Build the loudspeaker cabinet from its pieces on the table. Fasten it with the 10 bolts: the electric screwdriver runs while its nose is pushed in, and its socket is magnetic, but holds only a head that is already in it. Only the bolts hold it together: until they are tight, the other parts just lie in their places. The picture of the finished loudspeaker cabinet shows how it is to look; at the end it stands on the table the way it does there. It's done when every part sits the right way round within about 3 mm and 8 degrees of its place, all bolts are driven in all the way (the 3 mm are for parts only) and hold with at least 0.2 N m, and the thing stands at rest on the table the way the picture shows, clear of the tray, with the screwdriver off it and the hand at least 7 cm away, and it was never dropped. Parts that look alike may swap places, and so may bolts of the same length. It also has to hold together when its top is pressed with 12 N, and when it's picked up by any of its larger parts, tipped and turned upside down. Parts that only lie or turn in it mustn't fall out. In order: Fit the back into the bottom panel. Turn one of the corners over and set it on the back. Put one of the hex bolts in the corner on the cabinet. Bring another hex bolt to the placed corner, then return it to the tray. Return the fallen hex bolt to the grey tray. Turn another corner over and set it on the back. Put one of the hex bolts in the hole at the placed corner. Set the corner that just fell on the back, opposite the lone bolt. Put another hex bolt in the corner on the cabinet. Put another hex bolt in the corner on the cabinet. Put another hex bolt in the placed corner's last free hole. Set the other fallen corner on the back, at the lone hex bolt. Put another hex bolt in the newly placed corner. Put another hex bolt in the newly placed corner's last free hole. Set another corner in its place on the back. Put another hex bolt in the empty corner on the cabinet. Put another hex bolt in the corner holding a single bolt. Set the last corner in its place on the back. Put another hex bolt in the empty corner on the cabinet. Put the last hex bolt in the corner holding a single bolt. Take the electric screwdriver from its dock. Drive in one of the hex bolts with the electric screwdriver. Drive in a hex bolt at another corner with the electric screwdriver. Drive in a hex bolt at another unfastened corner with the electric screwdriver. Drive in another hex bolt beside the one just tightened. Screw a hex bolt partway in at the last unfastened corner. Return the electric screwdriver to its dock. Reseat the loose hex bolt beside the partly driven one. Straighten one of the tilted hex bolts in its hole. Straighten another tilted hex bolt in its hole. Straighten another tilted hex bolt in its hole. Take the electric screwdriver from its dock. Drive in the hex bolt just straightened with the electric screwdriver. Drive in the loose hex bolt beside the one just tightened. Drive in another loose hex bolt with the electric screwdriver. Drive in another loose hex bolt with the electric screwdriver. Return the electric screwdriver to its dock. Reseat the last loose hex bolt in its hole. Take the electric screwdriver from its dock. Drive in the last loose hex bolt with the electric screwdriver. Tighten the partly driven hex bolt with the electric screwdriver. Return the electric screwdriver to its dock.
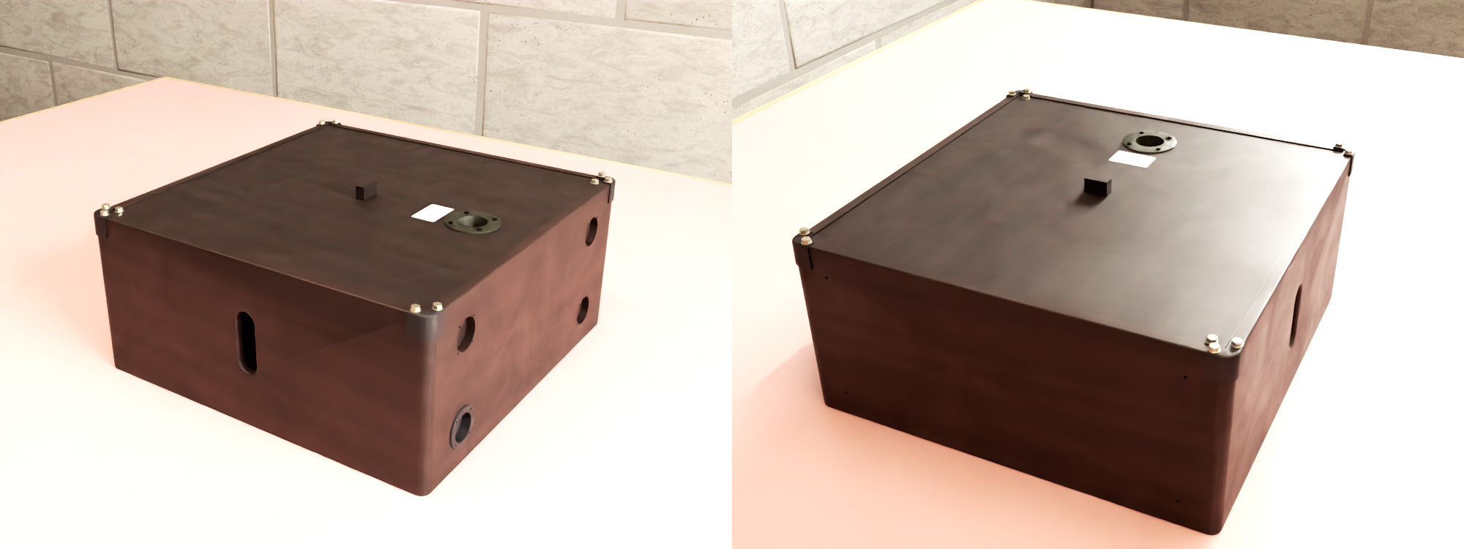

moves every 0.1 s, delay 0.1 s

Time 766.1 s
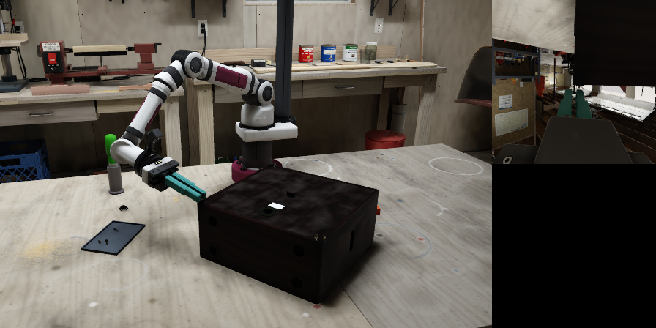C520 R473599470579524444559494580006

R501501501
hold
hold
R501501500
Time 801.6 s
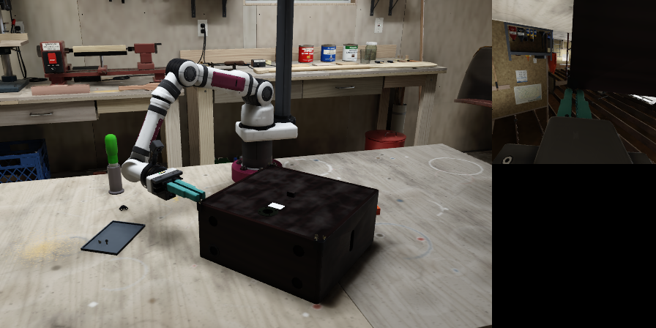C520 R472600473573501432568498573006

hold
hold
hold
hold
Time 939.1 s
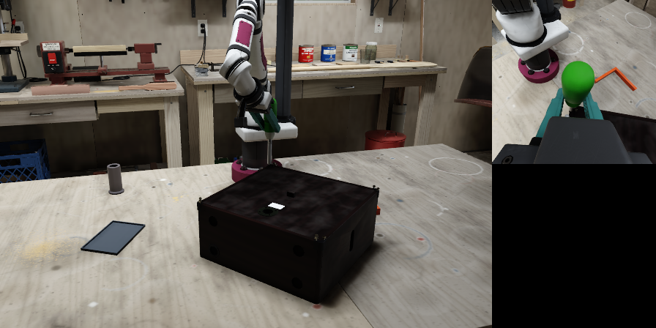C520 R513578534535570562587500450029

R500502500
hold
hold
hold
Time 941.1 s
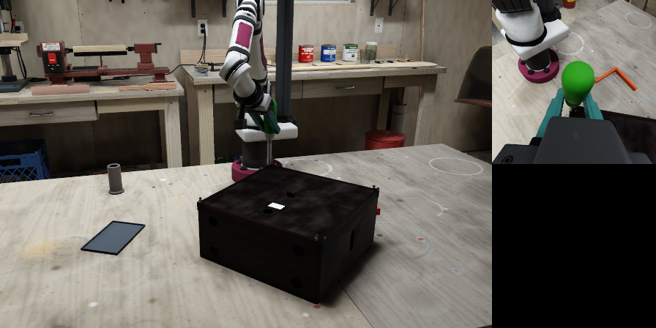C520 R513578534535570562587500450029

hold
R500502500
hold
R500502500
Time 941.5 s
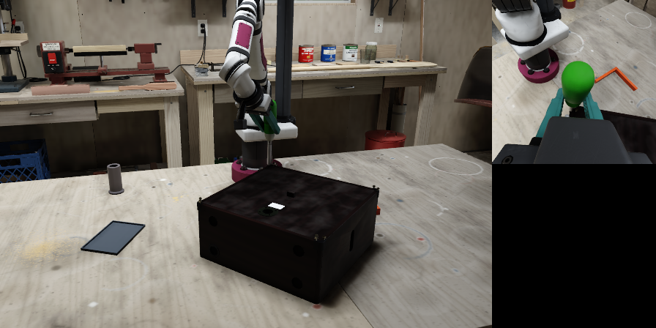C520 R513579534535570562587500450029

hold
R500502500
hold
R500502500
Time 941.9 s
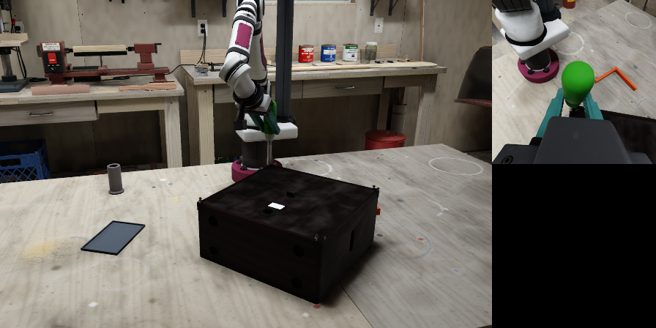C520 R513579534535570562587500450029

hold
R500503500
hold
R500502501
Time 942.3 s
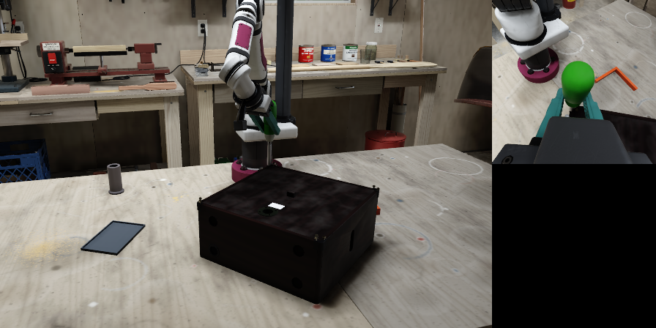C520 R513579534535570562587500450029

hold
hold
R500502500
hold
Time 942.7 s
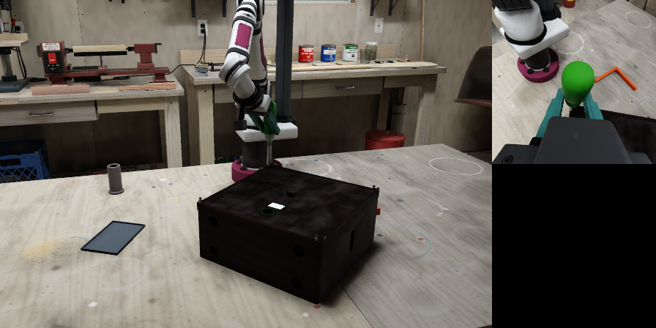C520 R513579534535570562587500450029

hold
hold
R501503500
hold
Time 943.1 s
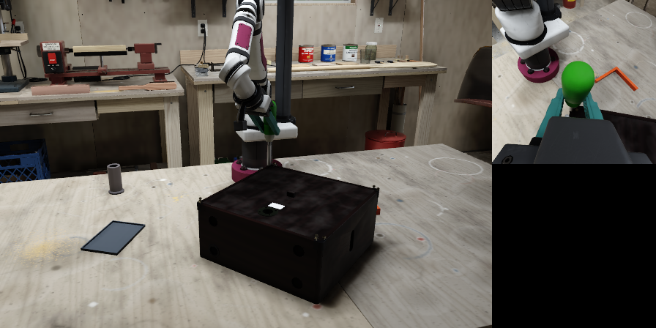C520 R513579534535570562587500451029

R500502500
hold
hold
hold
hold
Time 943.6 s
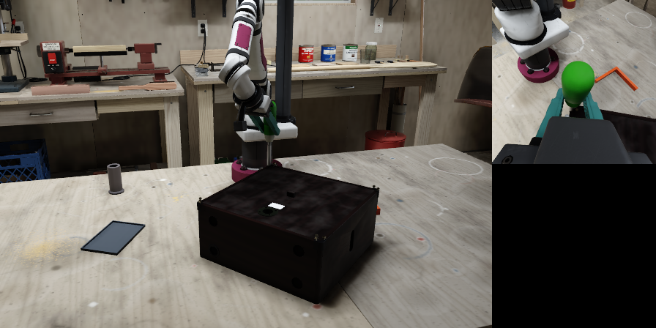C520 R513580534535570562587500450029

hold
hold
hold
hold
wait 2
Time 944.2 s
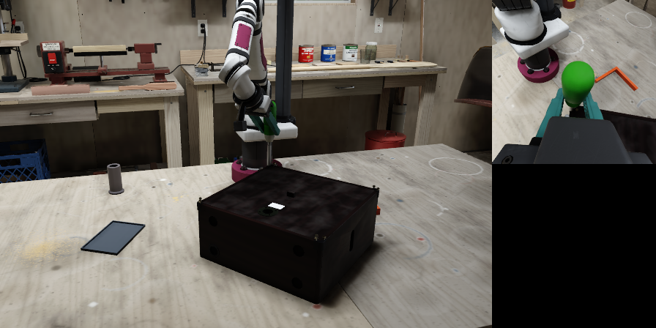C520 R513580534535570562587500450029

hold
hold
hold
hold
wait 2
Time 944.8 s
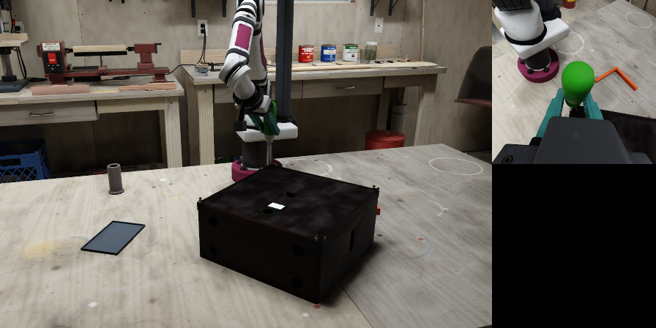C520 R513580534535570562587500450029

hold
hold
hold
hold
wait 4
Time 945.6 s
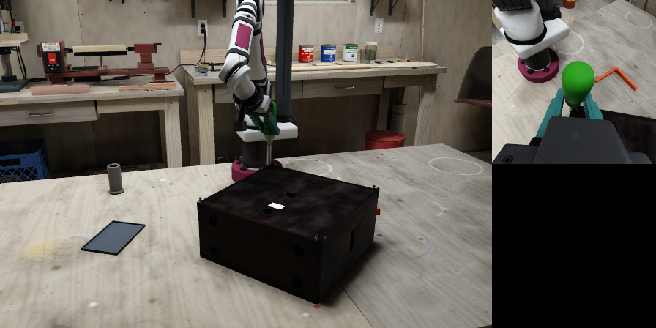C520 R513580534535570562587500450029

hold
hold
hold
hold
hold
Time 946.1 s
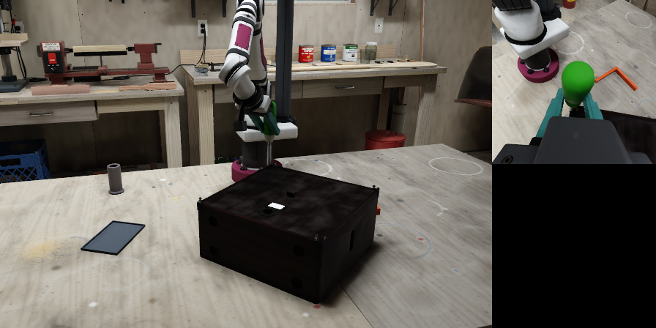C520 R513580534535570562587500450029

hold
hold
hold
hold
hold
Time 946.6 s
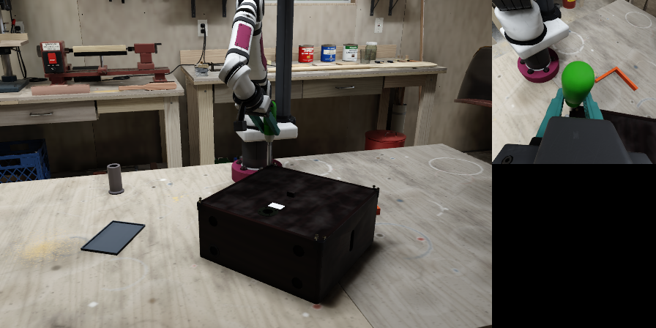C520 R513580534535570562587500450029

hold
hold
hold
hold
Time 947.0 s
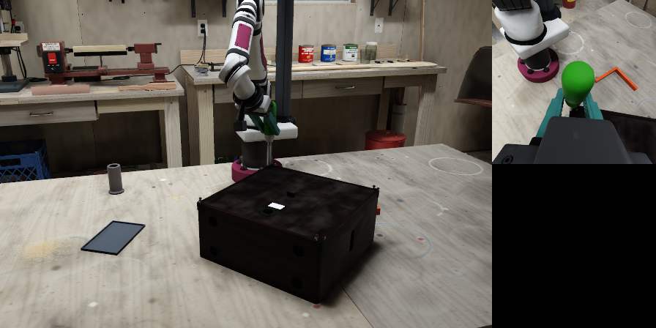C520 R513580534535570562587500450029

hold
hold
hold
hold
hold
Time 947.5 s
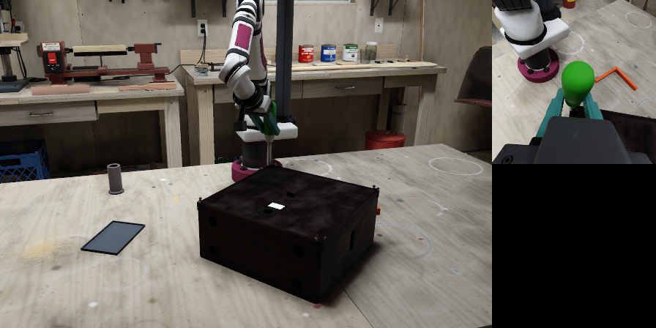C520 R513580534535570562587500450029

hold
hold
hold
hold
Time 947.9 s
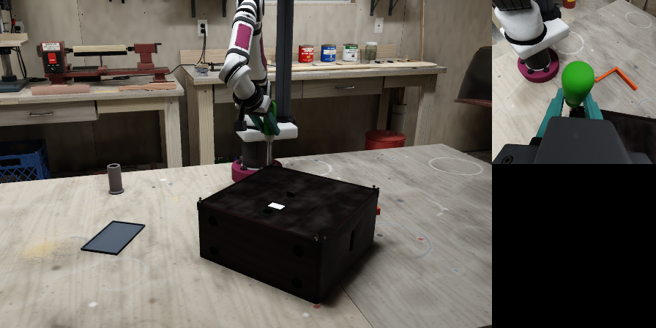C520 R513580534535570562587500450029

R501501500
R501499500
R501496500
R501494500
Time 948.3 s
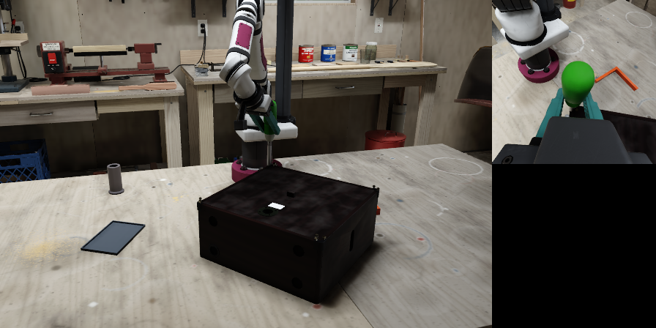C520 R513579534535570562587500451029

R501492501
R500491501
R500492500
R501492500
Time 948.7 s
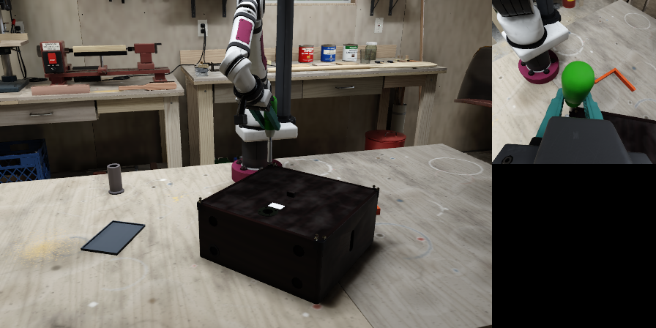C520 R513576534535571561587500450029

R504494501
R508498501
R509501502
R507501502
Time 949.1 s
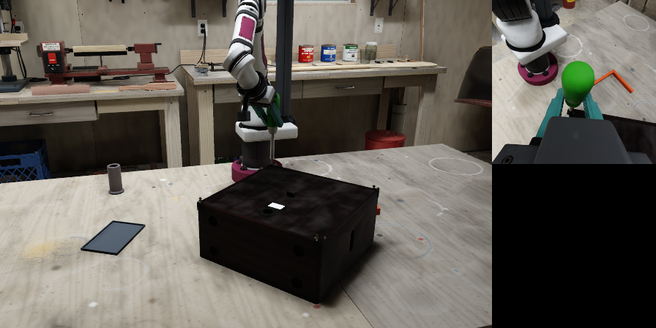C520 R516574535535571562587500450029

R504500501
hold
hold
hold
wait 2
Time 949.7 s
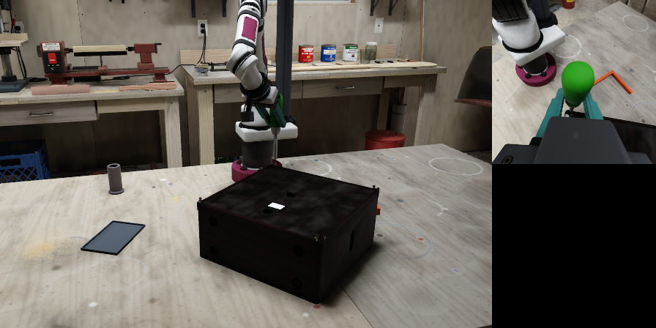C520 R517575535535571562587500450029

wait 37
R500498500
R500497500
R500495499
R501492498499499499500
R502491497497496497500
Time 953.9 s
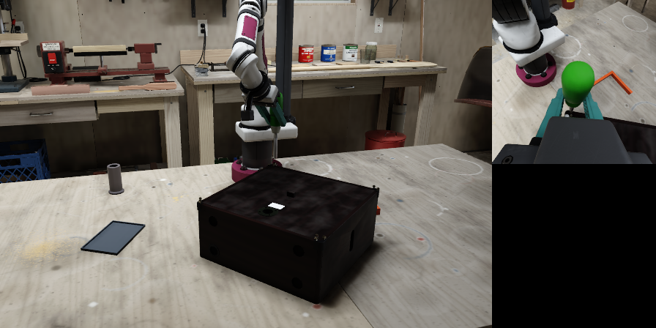C520 R517573535535570562587500450029

R504492495493492493500
R507495493488487489500
R510498490483481484500
R512500488480477482500
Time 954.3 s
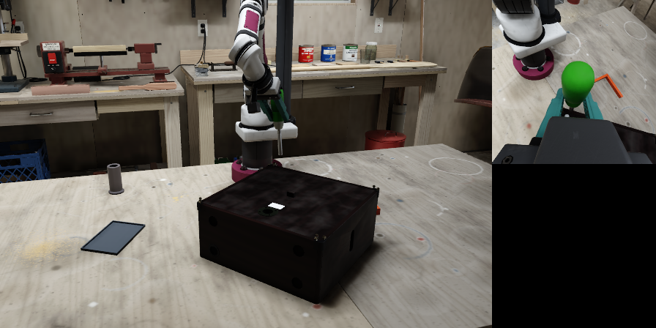C520 R519571533535574558592486462029

R513500486479475482500
R513501485478474482500
R513502486478474483500
R514501487477473484500
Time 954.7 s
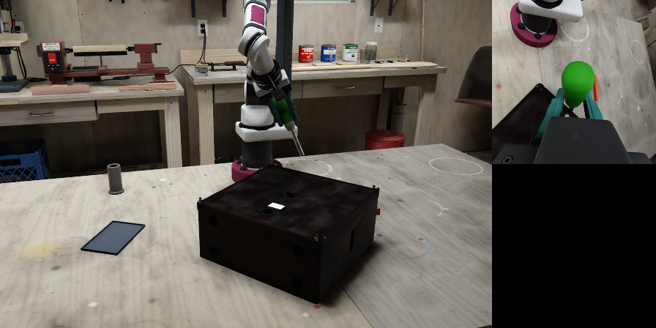C520 R525571527536580547590456506029

R514501487477472485500
R514501487477472486500
R514500487477472486500
R514500487477471487500
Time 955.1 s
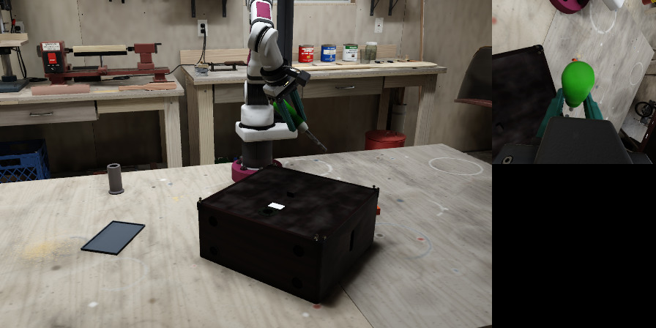C520 R531572521538586535565449556029

R514500487477471489500
R515500488477471490500
R514500489477471491500
R514500488476470492500
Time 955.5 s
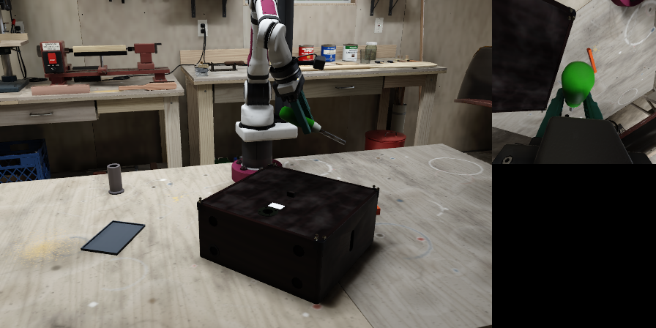C520 R537572516541589522524466591029

R515499487476471493500
R515499487476471494500
R515500488476470495500
R515500488475470496500
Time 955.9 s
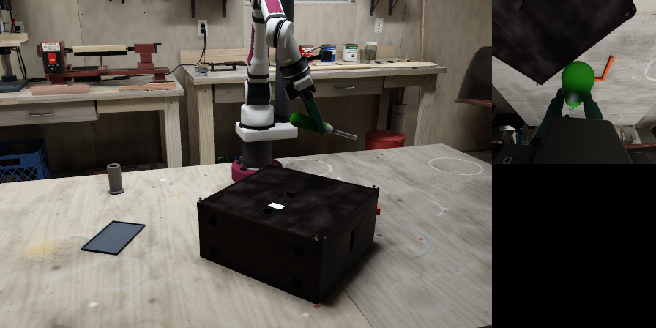C520 R544573510543590509479500598029

R515500488475470497500
R515500488475471499500
R516501488474471500500
R516501489474471500500
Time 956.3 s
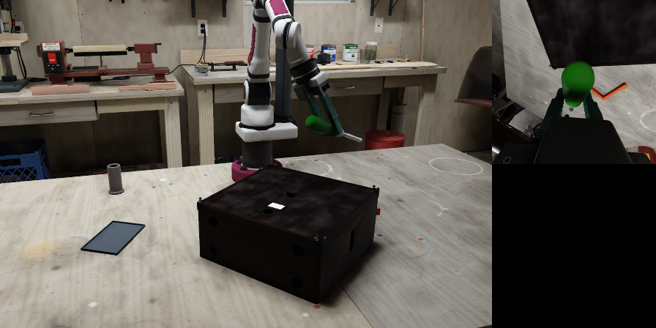C520 R551573505546589496440534572029

R517500489474471501500
R517499490475471502500
R517499490474471503500
R517500490473472504500
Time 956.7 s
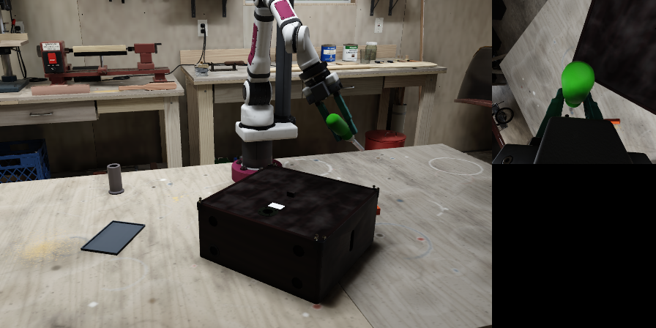C520 R558573500549586483417552523029

R517499489473473505500
R516499489473474506500
R517499490472474507500
R517499491472474508500
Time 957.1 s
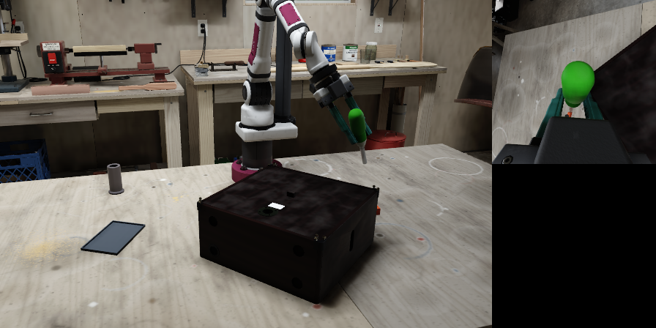C520 R566573496552580471416543468029

R517499491473475509500
R516500492476479509500
R512501494481484507500
R508501495487489504500
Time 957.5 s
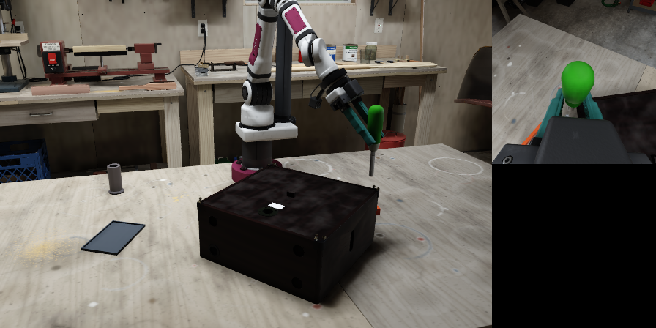C520 R573573492555573460432512428029

R504502497493494502500
hold
hold
hold
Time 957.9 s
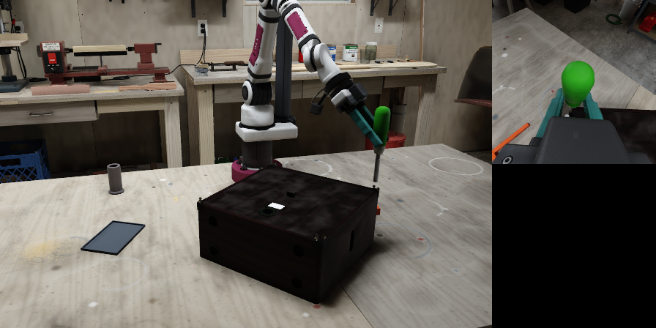C520 R575574490556570457439499420029

R500500500
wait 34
R499500500
R498501501
R499503501
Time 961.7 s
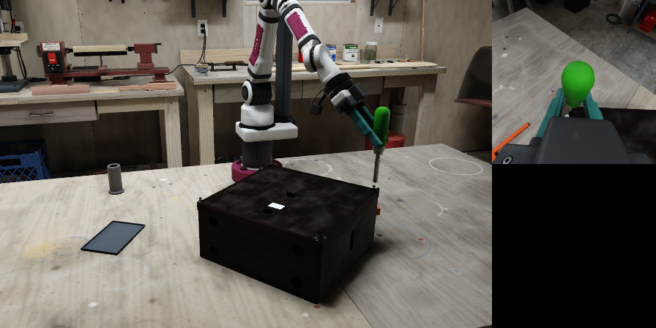C520 R575575490556571457439500420029

R499504501
R499504500
R500503500
R500502500
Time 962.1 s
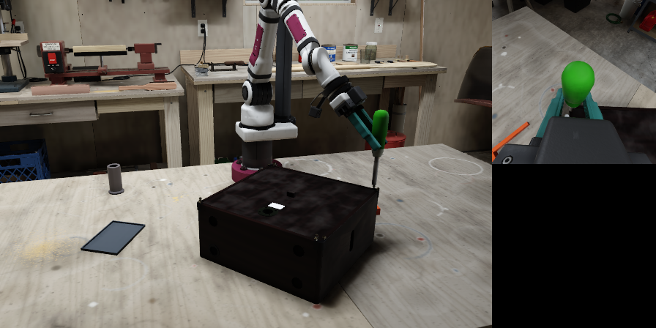C520 R575577491556571457439500420029

R500501500
R500502499
hold
R499502500
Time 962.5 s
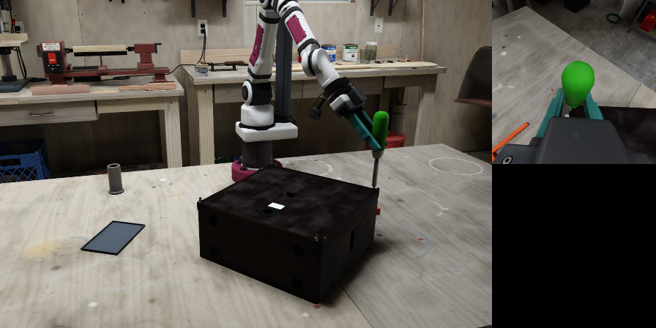C520 R575577491556570457439500421029

R499503500
hold
hold
R499503500
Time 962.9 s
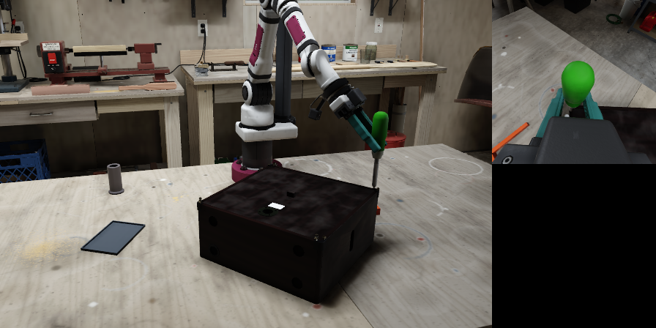C520 R575577491557570457439500420029

hold
hold
hold
R499501500
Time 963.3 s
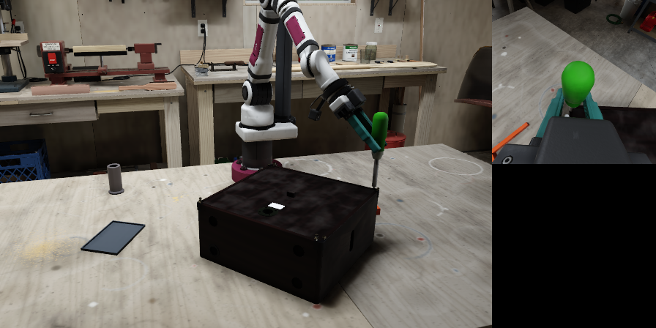C520 R575578491557570457439500420029

R500500500
R500499501
R500499501
hold
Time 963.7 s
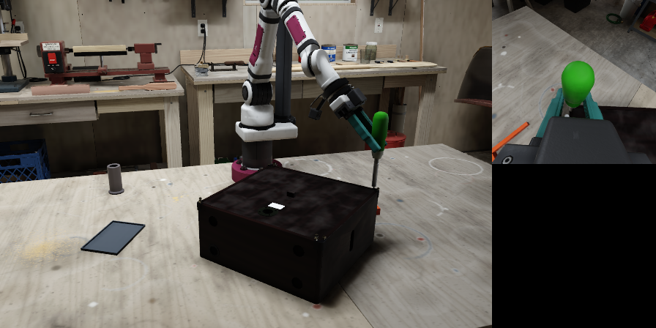C520 R575577491556570457439500420029

R501500500
hold
R501500500
R500500500
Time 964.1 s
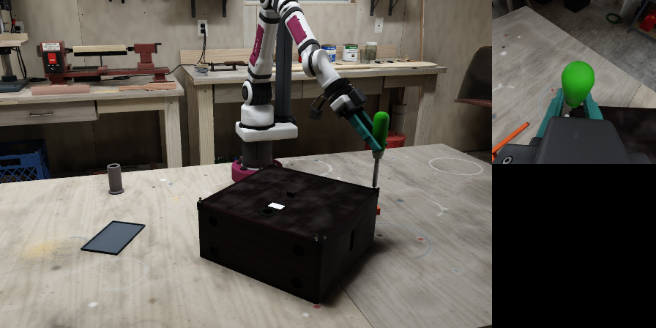C520 R575578491556571457439500421029

R500501500
hold
R500502500
hold
